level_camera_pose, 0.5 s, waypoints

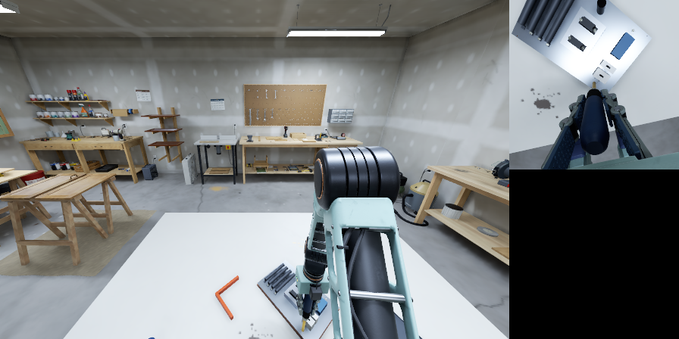R 189 696 384, 0 100 0, 100 0 0, 29. Base. Camera 850, 0 37 93, 100 0 0
R547674346500600500600500500029 B500500500

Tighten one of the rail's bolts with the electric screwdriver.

R547675346500600500600500500015
